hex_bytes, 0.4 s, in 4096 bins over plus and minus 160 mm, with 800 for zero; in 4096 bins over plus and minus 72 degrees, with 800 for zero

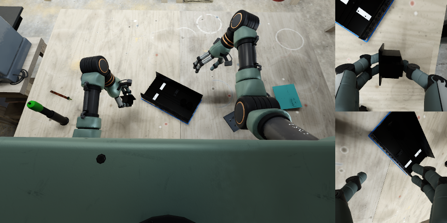R 169 625 454, -39 91 -10, -86 -40 -31, 81, tips 0 -53 146, 12 45 147, -12 45 147. L -191 694 324, 26 96 -9, 1 -10 -100, 30, tips 0 24 145, 12 -23 146, -12 -23 146. Base. Camera 830, 0 93 36, 100 0 0

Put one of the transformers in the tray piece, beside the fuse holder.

5C8B9F72164A78B4227C58008478018007EE8008007F1800B856176E37358FE464E06800800800800800800800800800800800800
